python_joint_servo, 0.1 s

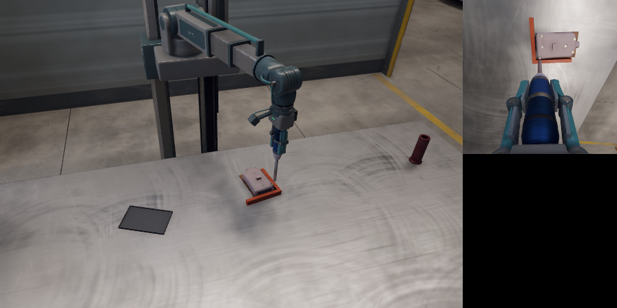R joints -15 92 118 118 0 -92 -85, 719 182 201, -1 0 -100, -99 -17 1, 33. Torso joints 670. Base. Camera 1572 -205 888, -76 21 -62, 26 97 1
arm.servo_j([-0.268, 1.613, 0.118, 0.118, -0.001, -1.614, -1.476])
arm.gripper.move(0.033)
torso.move(0.670)
base.move(0.000, 0.000, 0.000)

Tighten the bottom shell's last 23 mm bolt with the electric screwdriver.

arm.servo_j([-0.268, 1.613, 0.118, 0.118, -0.002, -1.615, -1.476])
arm.gripper.move(0.000)
